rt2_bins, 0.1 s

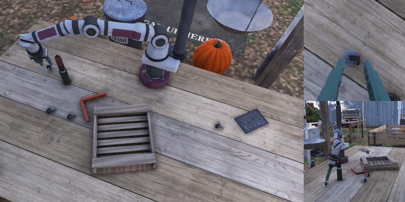R 186 -548 62, -30 -17 -94, -49 87 0, 34. Camera 806 200 986, -54 -13 -83, -33 94 7

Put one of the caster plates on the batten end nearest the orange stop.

0 127 128 125 128 128 128 148
